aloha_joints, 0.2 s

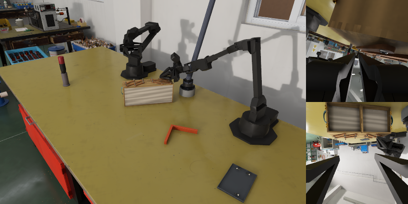R joints 12 -60 158 72 55 -88, 197 -277 222, 35 88 -32, -93 37 -2, 66. L joints 91 17 108 -102 34 136, 165 -72 147, 54 -75 -38, 72 65 -25, 6. Camera 1002 781 664, -58 -64 -50, -74 67 1
[1.583, 0.293, 1.892, -1.779, 0.595, 2.367, 0.09, 0.210, -1.048, 2.758, 1.263, 0.967, -1.533, 1.00]

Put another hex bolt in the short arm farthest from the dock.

[1.584, 0.298, 1.893, -1.787, 0.598, 2.376, 0.06, 0.210, -1.048, 2.758, 1.263, 0.967, -1.533, 1.00]
